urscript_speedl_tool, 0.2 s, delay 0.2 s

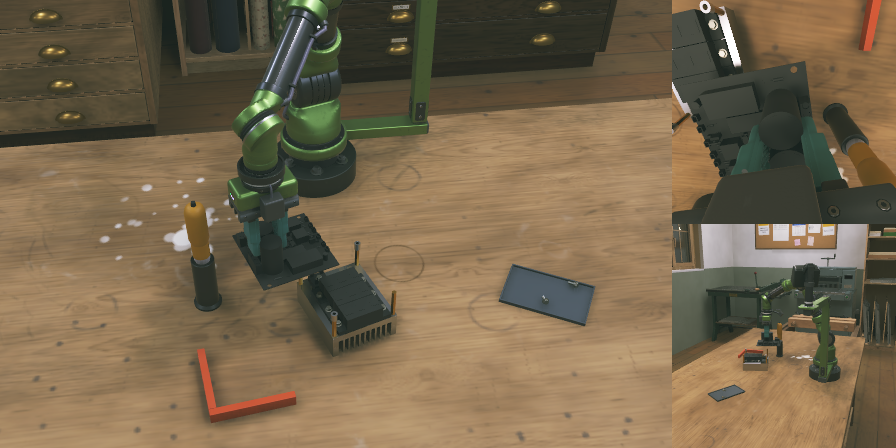R -106 901 984, 1 100 0, -90 1 -43, 34. Camera 1070, 0 66 75, 100 0 0

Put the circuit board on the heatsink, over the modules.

speedl(in_tool([0.005, -0.003, -0.002, 0.00, 0.00, 0.00]), a=5)
rq_move(201)
